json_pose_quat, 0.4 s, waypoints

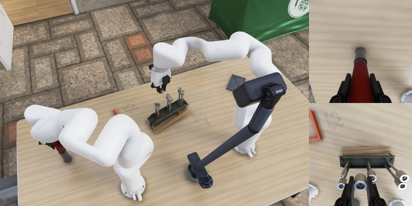R 414 34 268, 0 0 -100, 21 -98 -1, 23. L 328 627 190, 0 0 -100, 0 -100 0, 34. Camera -383 346 1256, 57 -19 -80, -35 -94 -2
{"right": {"position": [0.414, 0.034, 0.268], "rotation": [0.002, -0.994, -0.108, 0.002], "gripper": 0.023}, "left": {"position": [0.328, 0.627, 0.190], "rotation": [0.001, 1.000, 0.001, 0.001], "gripper": 0.034}}

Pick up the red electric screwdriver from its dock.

{"right": {"position": [0.382, 0.081, 0.257], "rotation": [0.001, -0.994, -0.108, 0.000], "gripper": 0.001}, "left": {"position": [0.329, 0.628, 0.191], "rotation": [0.000, 1.000, 0.000, 0.002], "gripper": 0.000}}
